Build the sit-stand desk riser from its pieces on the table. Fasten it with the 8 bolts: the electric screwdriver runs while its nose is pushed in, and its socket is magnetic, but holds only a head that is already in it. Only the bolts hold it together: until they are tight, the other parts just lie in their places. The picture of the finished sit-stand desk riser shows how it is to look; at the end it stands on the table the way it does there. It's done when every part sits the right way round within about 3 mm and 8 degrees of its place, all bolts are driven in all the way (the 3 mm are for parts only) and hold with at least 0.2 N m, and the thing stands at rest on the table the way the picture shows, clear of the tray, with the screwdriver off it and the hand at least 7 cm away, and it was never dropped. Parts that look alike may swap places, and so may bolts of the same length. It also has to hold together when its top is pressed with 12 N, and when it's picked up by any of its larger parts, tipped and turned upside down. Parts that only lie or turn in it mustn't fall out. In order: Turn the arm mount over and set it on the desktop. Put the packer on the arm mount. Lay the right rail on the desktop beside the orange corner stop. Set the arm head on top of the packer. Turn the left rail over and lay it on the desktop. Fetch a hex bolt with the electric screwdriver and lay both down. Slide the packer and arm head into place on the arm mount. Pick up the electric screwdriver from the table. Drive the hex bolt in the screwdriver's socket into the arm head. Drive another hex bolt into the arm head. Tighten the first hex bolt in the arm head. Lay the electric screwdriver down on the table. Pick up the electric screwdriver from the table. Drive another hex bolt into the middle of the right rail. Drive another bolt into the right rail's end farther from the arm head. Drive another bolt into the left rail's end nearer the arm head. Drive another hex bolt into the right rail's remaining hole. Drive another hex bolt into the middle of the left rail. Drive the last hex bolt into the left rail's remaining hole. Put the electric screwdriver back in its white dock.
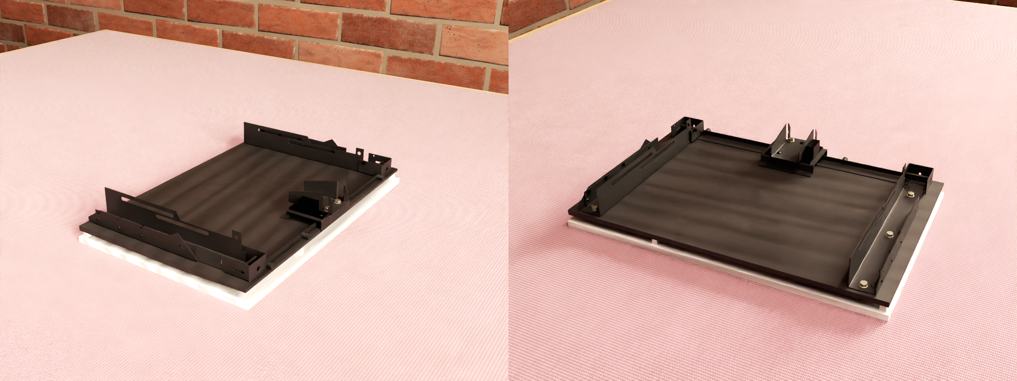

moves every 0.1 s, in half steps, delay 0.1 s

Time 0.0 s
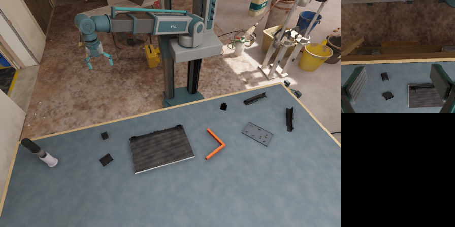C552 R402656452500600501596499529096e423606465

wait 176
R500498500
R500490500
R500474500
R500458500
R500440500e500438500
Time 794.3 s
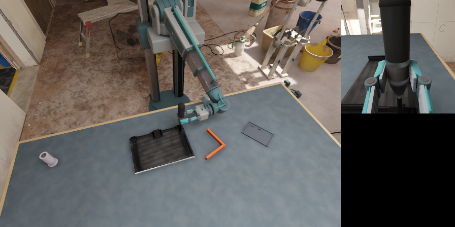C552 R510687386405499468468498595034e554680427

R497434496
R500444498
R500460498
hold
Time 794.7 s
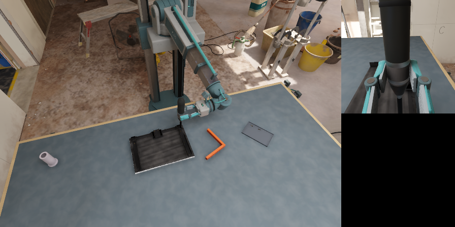C552 R510678386405499468468498595034e553672427

hold
hold
hold
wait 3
B500493500
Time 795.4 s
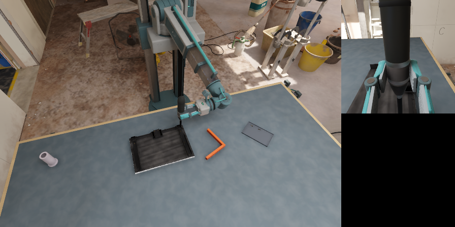C552 R510677386405499468468498595034e553670427

B500478500
B499462501
B499452501
B500451500
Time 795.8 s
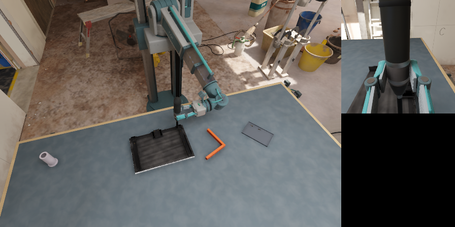C552 R502677384405499468468498595034e546671425

B500459500
B500474500
hold
hold
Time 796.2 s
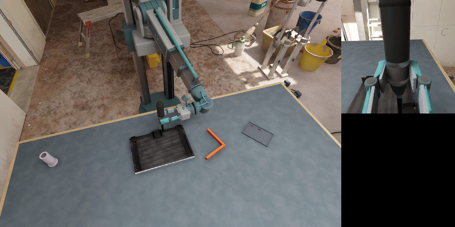C552 R485677379405499468468498595034e529670421

hold
R500498502
hold
hold
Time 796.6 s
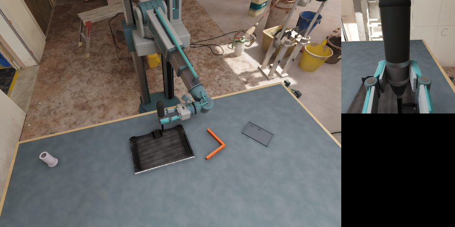C552 R486677379405499468468498595034e529670421

hold
hold
hold
hold
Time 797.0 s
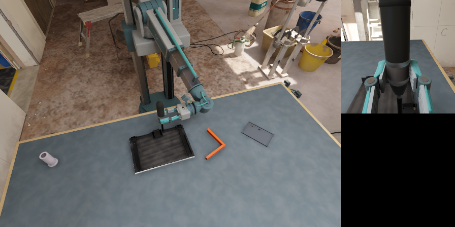C552 R486677379405499468468498595034e529670421

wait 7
R506498499502500500500
R518498500506498497500
R540498496515496492500
R568496497526490486500
R594494495536486483500
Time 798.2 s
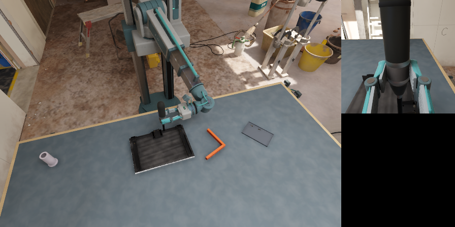C552 R488677379405501467467496594034e531669421

R617494496544482480500
R628492494545480478500
R634494491547476477500
R636496487547474477500
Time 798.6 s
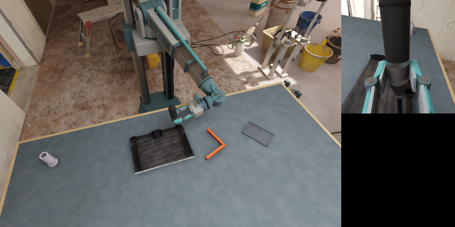C552 R504677378409519462459480589034e543660423

R636498487547472477500
R634500487545470478500
R634500491543466478500
R634500493543464478500
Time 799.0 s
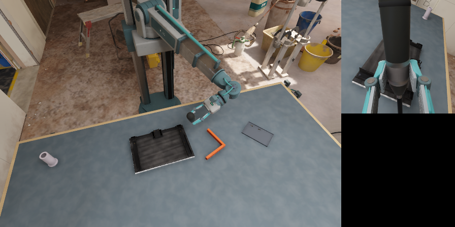C552 R526677375419540457443464574034e557650422

R634502493541464478500
R634506493539462478500
R632514492537462479500
R632520492535460479500
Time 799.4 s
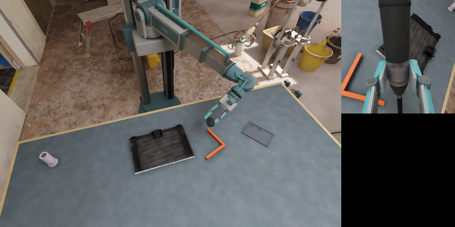C552 R547679374434559455426457552034e568641422

R634526491533458477500
R636532489531458477500
R634536487529456478500
R629544486527456478500
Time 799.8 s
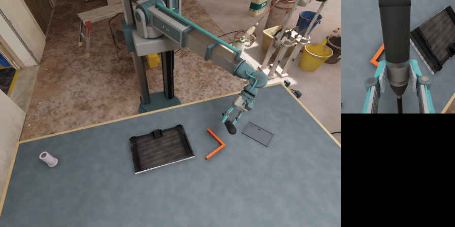C552 R569683373452575455412459526034e578637420

R624548489525456478500
R622552489523456479500
R622552491521454477500
R622552491519454477500
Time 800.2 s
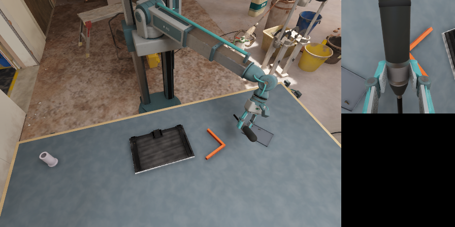C552 R590691372471586457405468499034e587639416

R622550491517452475500
R624550491515452476500
R628550490513452474500
R628552490511454474500
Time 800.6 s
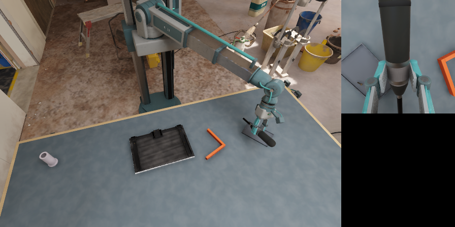C552 R610699371493592462406481471034e594643411

R620554493509456475500
R599552498507462479500
R567546501504474485500
R535538503
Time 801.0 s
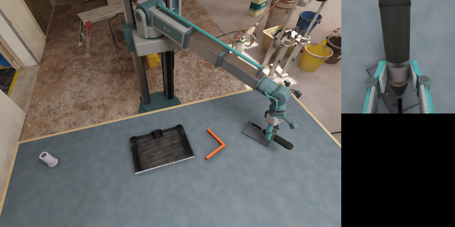C552 R629707371513594468414494449034e601650407

hold
R502512502500498498500
hold
R500498500
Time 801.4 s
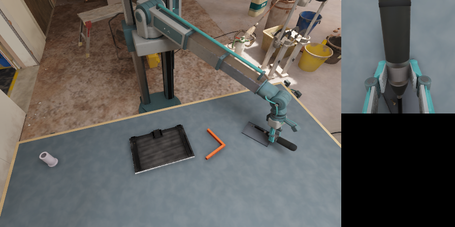C552 R634712371518594470418498443034e603654406

hold
R500496500500500498500
hold
hold
hold
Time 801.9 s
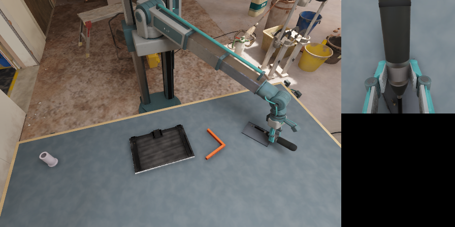C552 R634712371519594470418499443034e603654406

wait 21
R497500505
R493504507
R490508514
R488508516498502500500
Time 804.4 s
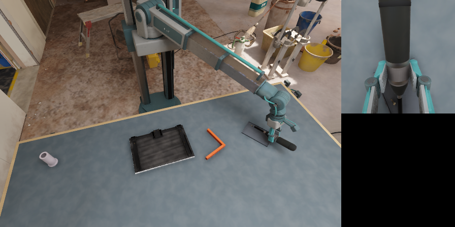C552 R633713372519594470418499443034e602655406

R487508520
R483506523
R481502525
R479500523500502500500
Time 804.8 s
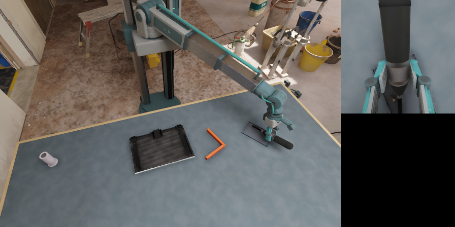C552 R631714375518594470417498444034e600656409

R471500512500516498500
R461500497500532498500
R449500485500550498500
R441498480498560500500
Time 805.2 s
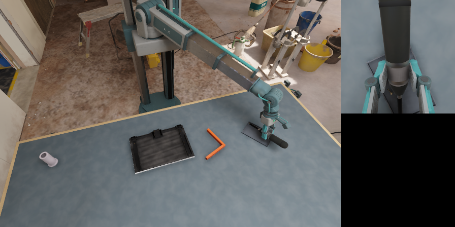C552 R627715376516594469412499452034e597656412

R435498483498566500500
R434500487498566500500
R436500493498562500500
R445498498498554500500
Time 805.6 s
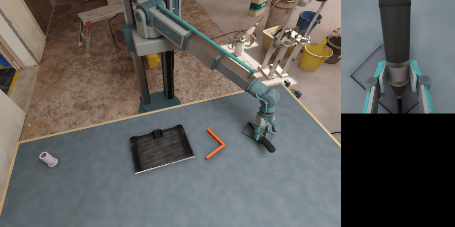C552 R616715372504594466401499485034e594656411

R462498501498538500500
R480498503498522500500
hold
R498500502
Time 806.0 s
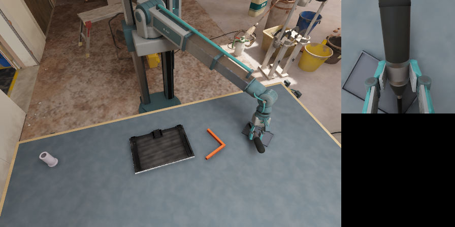C552 R609715372497594465400499506034e592656411

hold
hold
hold
hold
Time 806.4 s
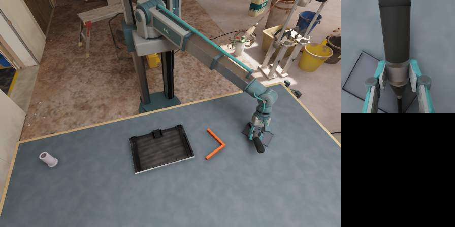C552 R609715372496594466400499507034e592656411

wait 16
R502498502
R503498504
R495500505500510500500
R481504509504524497500
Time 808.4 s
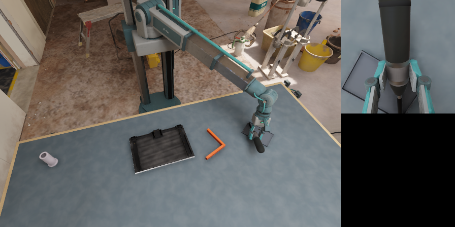C552 R609715372496594465400498506034e592656411

R467508511506536497500
R458508514508544497500
R456508514510546503500
R461506511512544511500
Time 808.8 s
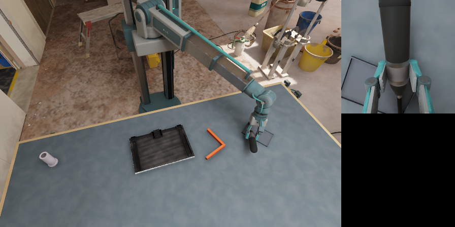C552 R604716373492595470403499524034e590657410

R473506508516538526500
R487502506520530544500
R495500505524524557500
R500498502527520563500
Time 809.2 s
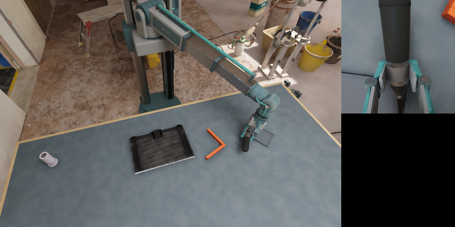C552 R598718373474595482411483542034e593657405

R503496504518514544500
R503496504504504512500
R501496504489494479500
R499498504478488457500
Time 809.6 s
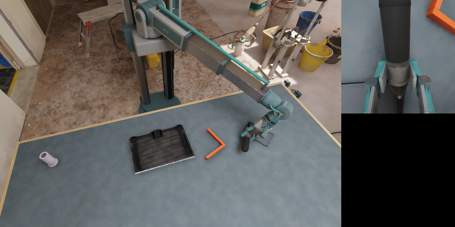C552 R598718373454589492419462544034e607661398

R499498504474484443500
R499500504471482437500
R499498504469480436500
R498498502469480436500
